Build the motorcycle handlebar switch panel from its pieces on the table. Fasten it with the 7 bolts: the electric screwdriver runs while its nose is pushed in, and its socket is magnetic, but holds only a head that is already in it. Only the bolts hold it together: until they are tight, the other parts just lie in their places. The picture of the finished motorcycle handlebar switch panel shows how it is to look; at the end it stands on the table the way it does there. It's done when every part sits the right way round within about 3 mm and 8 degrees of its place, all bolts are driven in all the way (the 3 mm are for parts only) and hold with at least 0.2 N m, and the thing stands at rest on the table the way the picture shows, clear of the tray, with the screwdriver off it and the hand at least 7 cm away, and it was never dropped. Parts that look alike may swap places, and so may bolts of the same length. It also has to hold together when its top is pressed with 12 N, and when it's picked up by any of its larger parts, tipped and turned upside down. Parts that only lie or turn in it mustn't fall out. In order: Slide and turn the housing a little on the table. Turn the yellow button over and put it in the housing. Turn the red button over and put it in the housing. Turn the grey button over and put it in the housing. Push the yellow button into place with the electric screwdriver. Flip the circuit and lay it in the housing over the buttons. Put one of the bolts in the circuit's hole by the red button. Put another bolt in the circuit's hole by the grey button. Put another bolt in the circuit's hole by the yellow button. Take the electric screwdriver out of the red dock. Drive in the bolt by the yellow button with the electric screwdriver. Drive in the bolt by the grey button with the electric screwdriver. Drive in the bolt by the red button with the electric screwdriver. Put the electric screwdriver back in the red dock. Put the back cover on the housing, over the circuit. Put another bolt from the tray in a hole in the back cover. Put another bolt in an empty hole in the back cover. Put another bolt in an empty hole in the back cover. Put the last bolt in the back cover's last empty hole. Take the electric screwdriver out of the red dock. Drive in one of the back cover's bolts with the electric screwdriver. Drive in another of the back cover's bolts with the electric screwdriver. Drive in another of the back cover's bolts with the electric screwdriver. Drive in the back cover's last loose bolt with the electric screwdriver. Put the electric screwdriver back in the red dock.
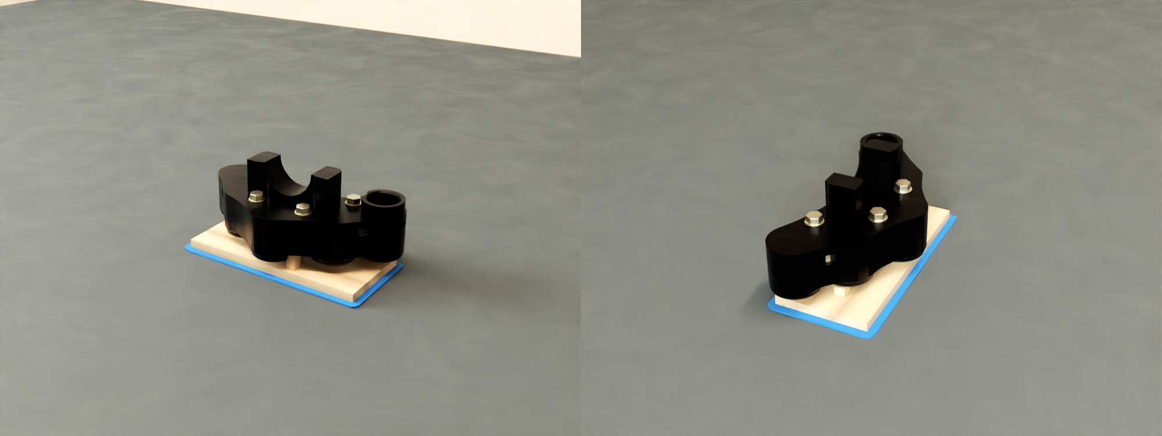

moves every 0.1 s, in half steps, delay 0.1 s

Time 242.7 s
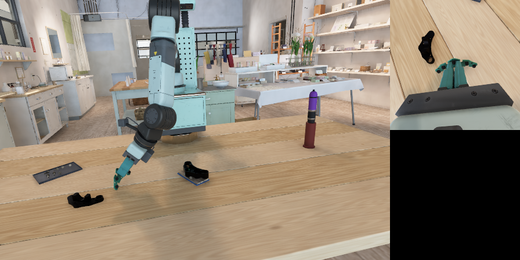C518 R437588418430571512518500598007e484477449

R550500496513526553500
R545502499515524546500
R539506499514520540500
R529514501512516530500
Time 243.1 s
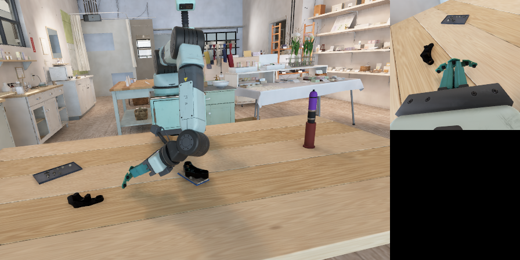C518 R446588417414541531534501594007e494500447

R522520502509510522500
R512522502
R503518501502502504500
R500510500
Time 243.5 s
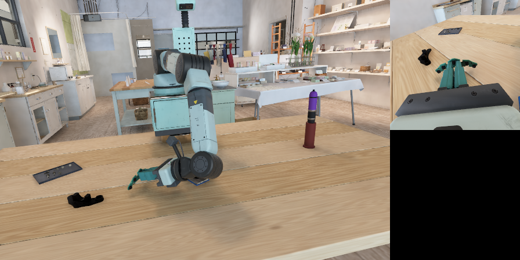C518 R451591417412528538540501592007e495513447

hold
R500500500
hold
hold
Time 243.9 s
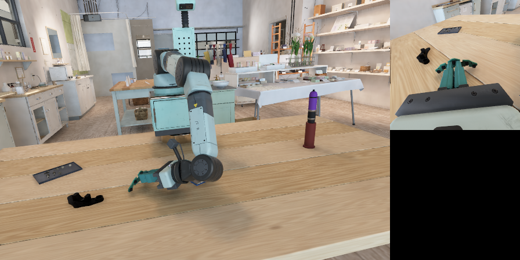C518 R450592417412527539540501592007e495514447

hold
R500502500
R501506497
hold
R500504500
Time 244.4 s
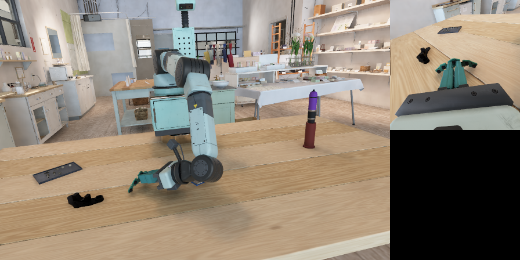C518 R451593417412528539540501592007e495515448

hold
hold
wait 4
R500500500502500499504
hold
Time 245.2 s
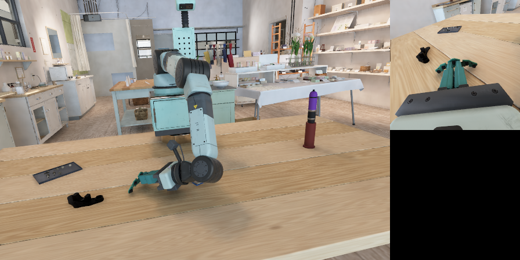C518 R451593417412528539540501592007e495515448

R500500500500500500500
hold
R504502498
R509506496499500498500
R513508495498500494500
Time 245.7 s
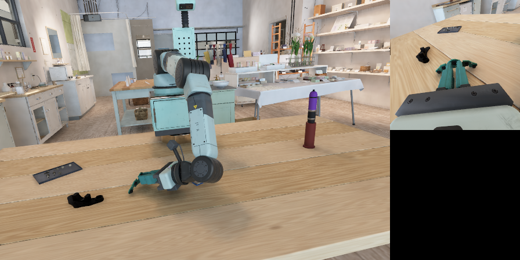C518 R451593417412528539540500592011e495516448

R515510494497500493500
R515508494498500494500
R515508494498500494500
R514506492
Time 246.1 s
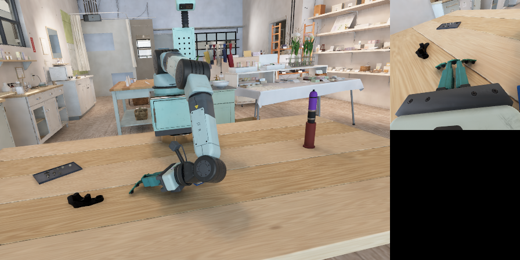C518 R454595415413532538540500592011e495516448

R514504492498500496500
R516502496
R515500494
R513500495
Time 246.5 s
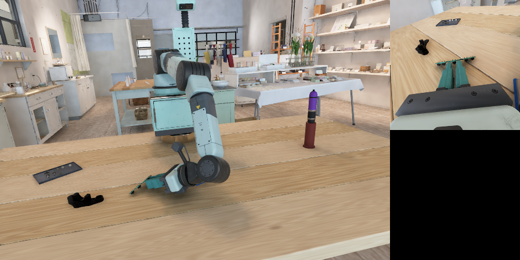C518 R457596414414534538540500592011e496518448

R513500495
R511498495498500496500
R509492496496500491500
R505478496491498478500
